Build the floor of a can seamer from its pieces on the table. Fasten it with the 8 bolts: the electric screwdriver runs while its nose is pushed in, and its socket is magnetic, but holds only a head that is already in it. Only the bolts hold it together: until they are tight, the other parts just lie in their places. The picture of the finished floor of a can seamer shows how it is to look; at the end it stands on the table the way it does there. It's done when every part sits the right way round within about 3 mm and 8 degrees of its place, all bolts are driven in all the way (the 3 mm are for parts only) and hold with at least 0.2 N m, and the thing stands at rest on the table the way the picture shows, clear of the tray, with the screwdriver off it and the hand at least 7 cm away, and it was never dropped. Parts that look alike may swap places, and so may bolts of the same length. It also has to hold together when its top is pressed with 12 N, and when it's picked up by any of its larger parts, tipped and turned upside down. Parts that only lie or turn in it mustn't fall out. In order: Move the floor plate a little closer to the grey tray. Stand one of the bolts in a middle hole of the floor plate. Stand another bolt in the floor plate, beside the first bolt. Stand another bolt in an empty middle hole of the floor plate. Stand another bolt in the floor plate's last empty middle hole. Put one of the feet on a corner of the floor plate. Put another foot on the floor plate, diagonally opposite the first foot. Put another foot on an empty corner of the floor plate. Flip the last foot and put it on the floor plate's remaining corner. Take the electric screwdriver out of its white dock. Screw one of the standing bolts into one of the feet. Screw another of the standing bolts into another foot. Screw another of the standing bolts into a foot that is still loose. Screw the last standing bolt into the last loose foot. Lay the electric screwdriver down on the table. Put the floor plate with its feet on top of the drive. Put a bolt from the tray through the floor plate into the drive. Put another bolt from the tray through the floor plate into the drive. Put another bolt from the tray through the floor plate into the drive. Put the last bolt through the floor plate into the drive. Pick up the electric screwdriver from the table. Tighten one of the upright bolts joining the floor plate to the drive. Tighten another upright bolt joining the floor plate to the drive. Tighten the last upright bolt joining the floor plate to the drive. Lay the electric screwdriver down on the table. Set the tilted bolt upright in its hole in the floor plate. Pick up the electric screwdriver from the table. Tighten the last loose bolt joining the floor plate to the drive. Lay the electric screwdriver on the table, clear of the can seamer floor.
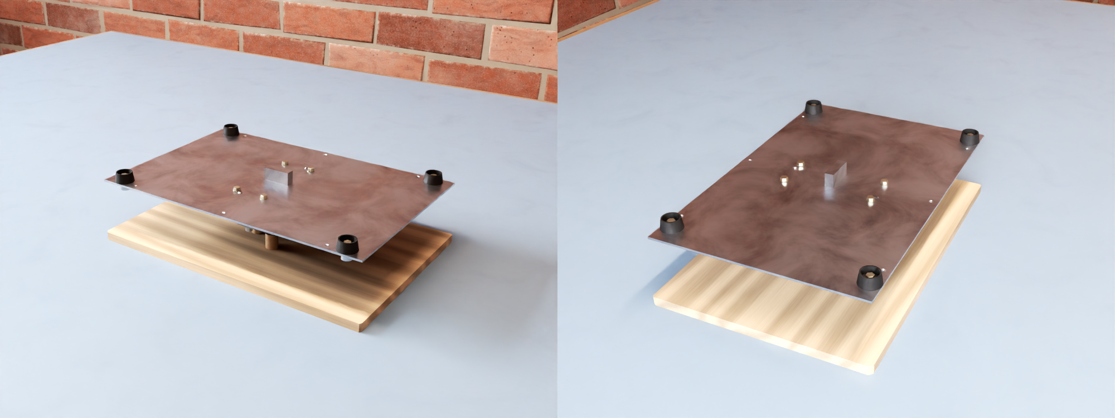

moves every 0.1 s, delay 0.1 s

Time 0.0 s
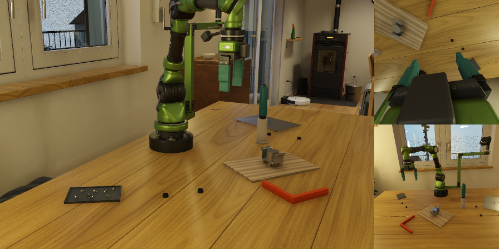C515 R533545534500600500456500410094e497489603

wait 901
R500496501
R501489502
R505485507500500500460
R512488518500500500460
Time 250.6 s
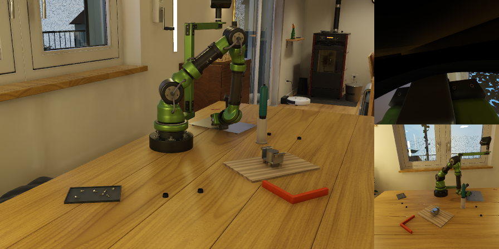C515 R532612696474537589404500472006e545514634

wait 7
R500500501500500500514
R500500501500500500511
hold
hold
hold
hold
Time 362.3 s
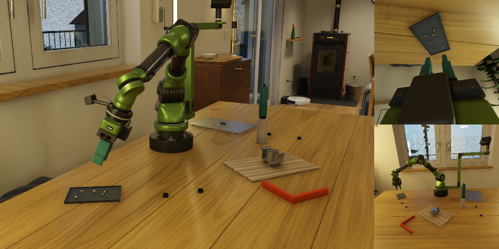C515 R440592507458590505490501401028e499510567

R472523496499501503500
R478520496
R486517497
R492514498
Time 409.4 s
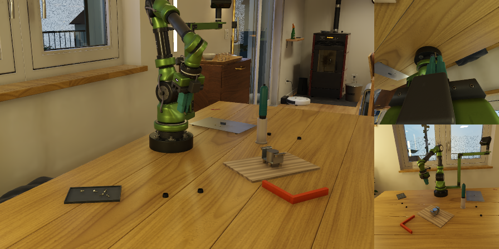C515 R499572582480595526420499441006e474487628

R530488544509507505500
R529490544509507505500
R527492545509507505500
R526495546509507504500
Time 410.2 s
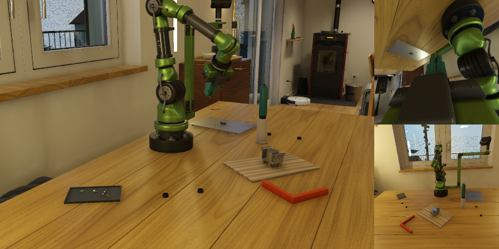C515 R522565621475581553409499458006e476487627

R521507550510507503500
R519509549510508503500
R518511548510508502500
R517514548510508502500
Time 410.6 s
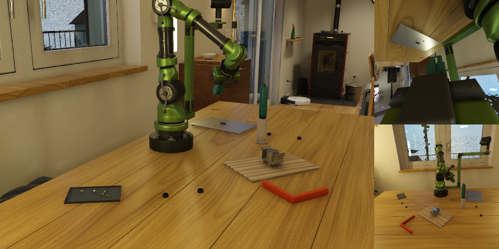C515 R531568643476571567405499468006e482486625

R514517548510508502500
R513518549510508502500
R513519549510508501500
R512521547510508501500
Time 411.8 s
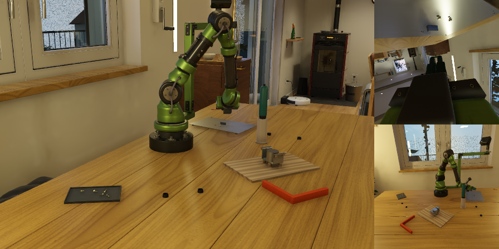C515 R543597702497538592400499497006e533501627

R501520519501502500500
R501517513
R501514507
R501508503
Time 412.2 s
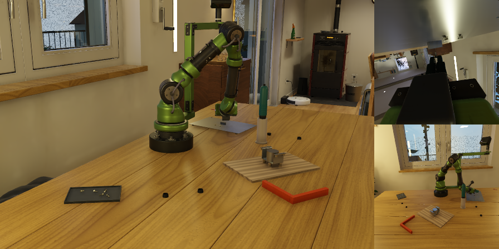C515 R544606710500536593400500500006e543511633

hold
hold
hold
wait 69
R500502500
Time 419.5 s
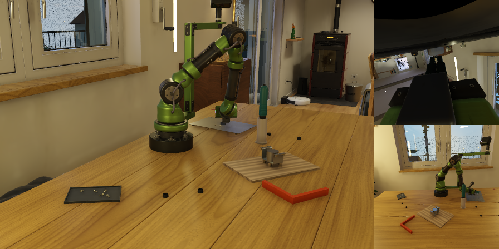C515 R544608711500536593400500500006e544513634

R500503500
R500504500
R500504500
R500504500
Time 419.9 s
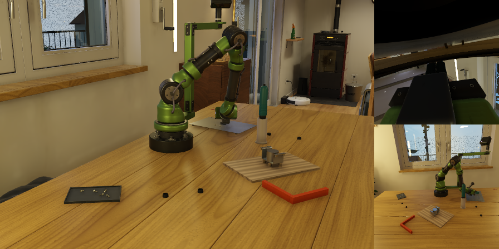C515 R544609711500536593400500500006e545514634

R500503500
R500502500
R500502500
R500503500
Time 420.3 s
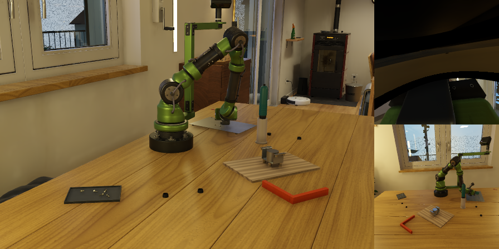C515 R544610711500536593400500500006e546515634

R500503500
R500503500
R500503500
hold
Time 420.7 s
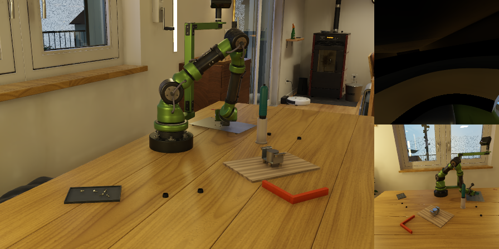C515 R544612711500536593400500500006e547517634

R500501500
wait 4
Re498499504
hold
hold
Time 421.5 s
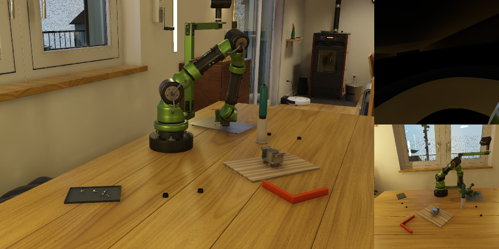C515 R544612711500536593400500500006e547517635

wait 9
R500500500500500499514
R500500500500499499511
hold
hold
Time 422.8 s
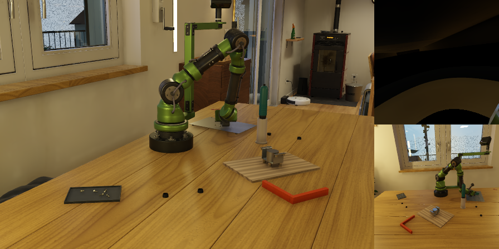C515 R544612711500536593400500499006e547517635

hold
hold
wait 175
R500500500500500501511
R500494499
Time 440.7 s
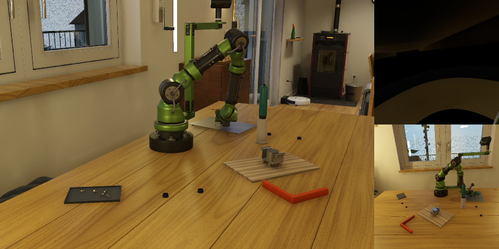C515 R544612711499536593400500499017e547517635

R501486497
R503479491499501500500
R507475483498501500500
R510472475497502500500
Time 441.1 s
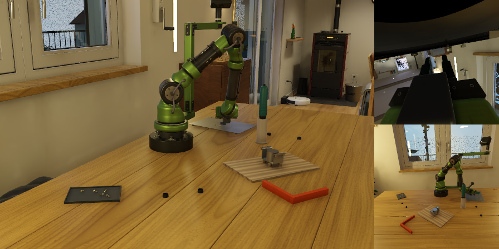C515 R545607709500537593400500500028e542511633

R512471468494504500500
R514473463491506501500
R514476459489508501500
R512479457487508501500
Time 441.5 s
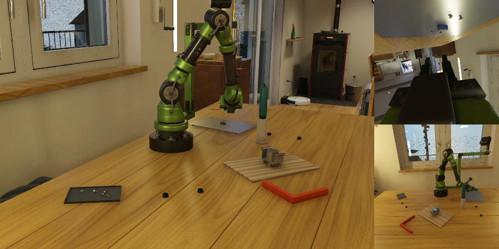C515 R550594696505545589400500506028e525496626

R511481455486508502500
R509483455484509502500
R507485456483508502500
R506488455483508502500
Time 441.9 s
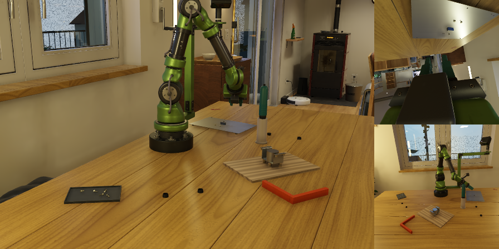C515 R554585676515563576402500519028e500487623

R504489454483508502500
R502490453483508502500
R500491452483508502500
R497491450484508501500
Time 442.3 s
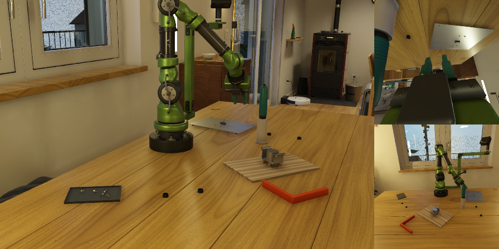C515 R556580656521581555405504530028e483486624

R494492448484508501500
R490492448484509501500
R487490449485509501500
R484489451487510500500
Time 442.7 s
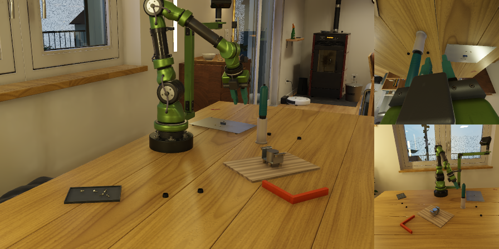C515 R553576633526591532410512541028e471488628

R481488452489511499500
R477489454491511499500
R475489456494511500500
R474489458496512499500
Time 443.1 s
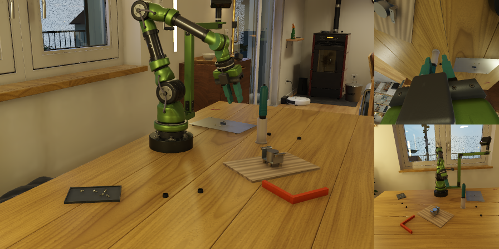C515 R545571612531594512418521553028e460492635

R472490459498512499500
R470491459500512499500
R469491459501513498500
R467492460503514498500e501500503
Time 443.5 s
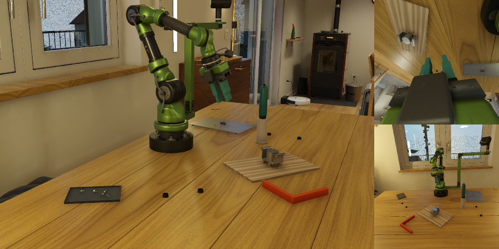C515 R533566594535594503429524566028e455495642

R466494460504514499500
R467496461505514499500
R467498462506515499500
R467501462506515499500
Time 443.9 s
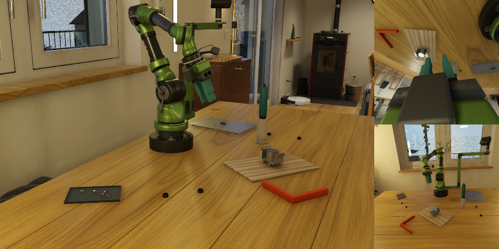C515 R518563576538592501446522581028e458494642

R467502462506516498500
R467502462506516498500
R467504462506516499500
R468507462506517499500
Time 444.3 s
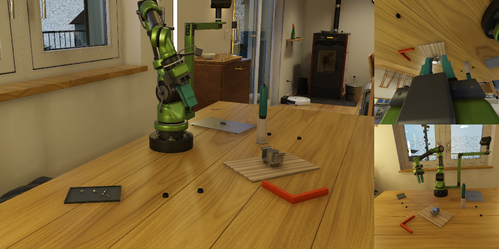C515 R504564560541591500468514594028e467489633

R468509461506517498500
R467512462505517498500
R467514462503517499500
R467517463503516499500
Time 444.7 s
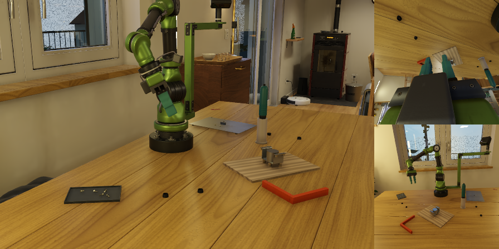C515 R489568543544590498494505600028e487486613

R467520465503516498500
R467523467502517498500
R467524469501517498500
R467526470500516499500
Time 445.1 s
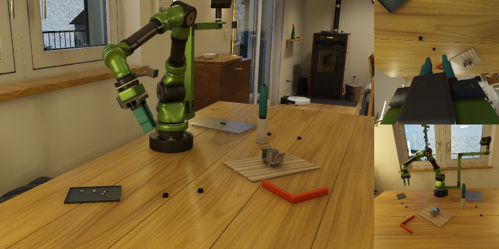C515 R475576527544589491519501598028e497496586

R468528471500516499500
R468529473500515499500
R469530475499513500500
R471530480499510500500e487529472
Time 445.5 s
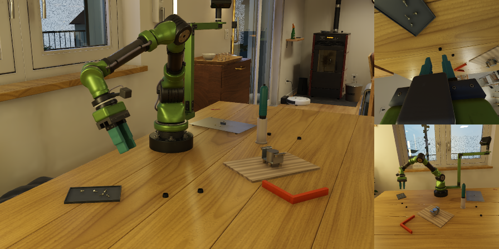C515 R460588515543588482541499591028e492507569

R474528485499507500500e490532473
R478525489499505500500e494531477
R483522493e495527482
R488519496500501501500e497522487
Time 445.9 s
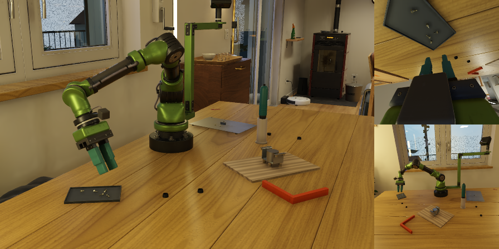C515 R448600508541588476552499586028e488521557

R493515498500501501500
R497509499e500510495
R499504500
hold
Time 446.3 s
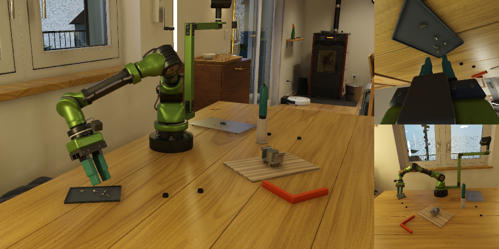C515 R444606507540588475553500585028e486528553

hold
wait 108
R500500500500500500482
R501504500
R503509500500499500500
